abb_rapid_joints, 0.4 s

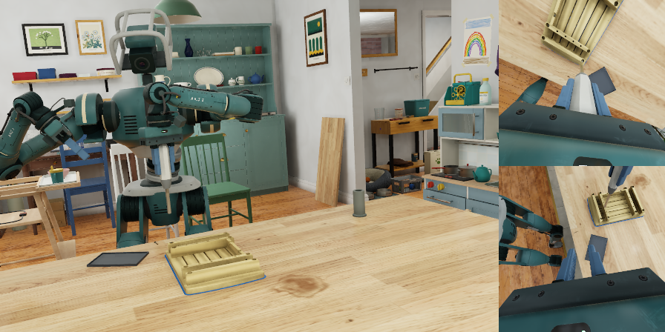R joints 46 52 -20 120 106 -96 135, 375 -173 303, 0 64 -77, 97 17 15, 24. L joints 89 22 -77 89 89 -102 -83, 476 62 256, 0 0 -100, 50 -87 0, 30. Torso joints 386. Base. Camera 1716 162 447, -98 11 -16, 12 99 -8
T_ROB_R: MoveAbsJ [45.5,52.2,-20.5,120.0,105.5,-96.1,135.3], vmax, fine, tool0;
T_ROB_R: g_MoveTo 23.7;
T_ROB_L: MoveAbsJ [89.1,21.8,-77.4,89.4,89.2,-102.1,-82.6], vmax, fine, tool0;
T_ROB_L: g_MoveTo 30.1;
Set_torso [386.2];
Set_base [0.0,0.0,0.0];

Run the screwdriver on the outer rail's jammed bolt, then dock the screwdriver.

T_ROB_L: MoveAbsJ [85.6,21.9,-79.1,90.0,86.1,-99.2,-82.6], vmax, fine, tool0;
T_ROB_L: g_MoveTo 0.0;
Set_base [-0.1,0.2,0.0];
